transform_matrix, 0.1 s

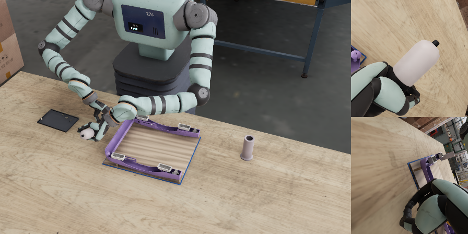R 401 -59 14, 28 4 -96, -25 97 -3, 0, tips 15 34 90, 16 43 91, 6 38 53. L 575 -45 126, 19 -98 -8, -47 -17 87, 0, tips 13 -32 102, 17 -37 103, 3 -36 101. Base. Camera 1477 688 1132, -71 -28 -64, -37 93 1
right matrix: -0.927 -0.248 0.281 0.401 -0.246 0.968 0.042 -0.059 -0.282 -0.030 -0.959 0.014; gripper: 0.000; thumb: 0.015 0.034 0.090; index: 0.016 0.043 0.091; middle: 0.006 0.038 0.053
left matrix: 0.861 -0.470 0.194 0.575 0.129 -0.168 -0.977 -0.045 0.492 0.867 -0.084 0.126; gripper: 0.000; thumb: 0.013 -0.032 0.102; index: 0.017 -0.037 0.103; middle: 0.003 -0.036 0.101
base: 0.000 0.000 0.000

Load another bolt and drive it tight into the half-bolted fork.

right matrix: -0.938 -0.171 0.300 0.399 -0.165 0.985 0.045 -0.052 -0.303 -0.008 -0.953 0.007; thumb: 0.017 0.045 0.084; index: 0.019 0.032 0.083
left matrix: 0.893 -0.420 0.163 0.571 0.112 -0.144 -0.983 -0.065 0.436 0.896 -0.081 0.101; thumb: 0.021 -0.049 0.095; index: 0.015 -0.016 0.089; middle: 0.004 -0.035 0.101
